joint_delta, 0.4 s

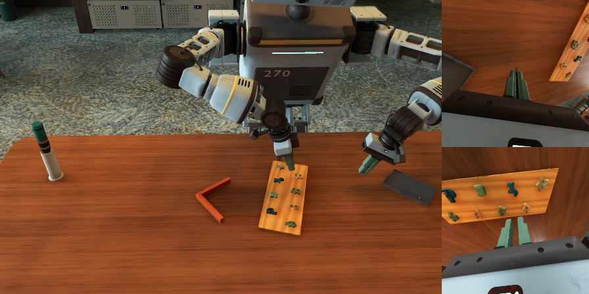R joints 130 29 -114 112 -85 49 -4, 450 -40 91, 2 34 -94, -99 12 2, 12. L joints 121 56 -110 114 -82 56 39, 448 202 61, -3 -37 -93, -23 -90 36, 2. Torso joints 381. Base. Camera 1353 -278 893, -78 1 -63, 2 100 0

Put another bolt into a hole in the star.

R483536519490530484416500 L457455544481513455263498 T502
